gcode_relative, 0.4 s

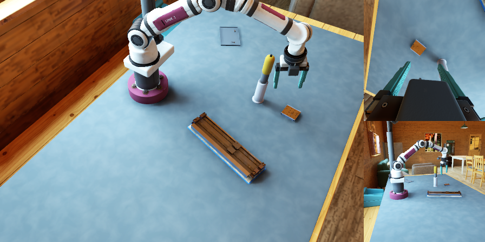R 512 180 161, 8 17 -98, -89 -44 -14, 74. Camera 606 -670 946, -33 51 -80, 84 55 0

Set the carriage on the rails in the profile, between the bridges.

G91 G1 X29.1 Y11.8 Z-73.3 A10.8 B9.4 C-18.8 S74.0
